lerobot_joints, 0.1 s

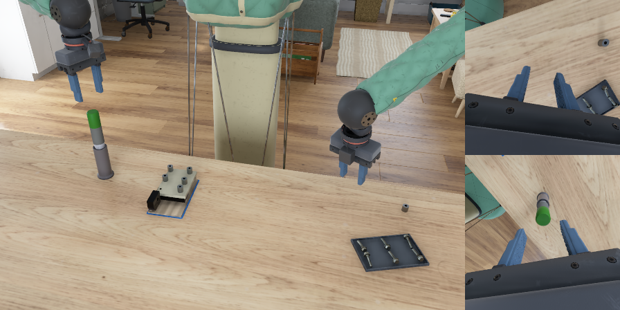R joints 84 63 -104 130 -105 77 0, 556 -266 266, 0 0 -100, 94 -34 0, 56. L joints 81 68 -121 118 71 -68 25, 517 422 94, -17 9 -98, 50 87 -1, 40. Torso joints 850. Base. Camera 1413 334 721, -81 -21 -55, -24 97 0
{"right_j1.pos": 84.0, "right_j2.pos": 63.1, "right_j3.pos": -104.4, "right_j4.pos": 130.4, "right_j5.pos": -105.5, "right_j6.pos": 76.7, "right_j7.pos": -0.5, "right_grip.pos": 51, "left_j1.pos": 80.6, "left_j2.pos": 68.1, "left_j3.pos": -120.9, "left_j4.pos": 117.6, "left_j5.pos": 71.1, "left_j6.pos": -67.5, "left_j7.pos": 25.1, "left_grip.pos": 36, "t1.pos": 849.7, "forward.pos": 0.0, "left.pos": 0.0, "turn_left.pos": 0.0}

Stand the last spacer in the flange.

{"right_j1.pos": 84.0, "right_j2.pos": 63.0, "right_j3.pos": -104.4, "right_j4.pos": 130.3, "right_j5.pos": -105.4, "right_j6.pos": 76.7, "right_j7.pos": -0.5, "right_grip.pos": 51, "left_j1.pos": 80.2, "left_j2.pos": 73.7, "left_j3.pos": -121.0, "left_j4.pos": 116.5, "left_j5.pos": 69.0, "left_j6.pos": -62.9, "left_j7.pos": 19.6, "left_grip.pos": 36, "t1.pos": 849.6, "forward.pos": -0.1, "left.pos": 0.0, "turn_left.pos": 0.0}
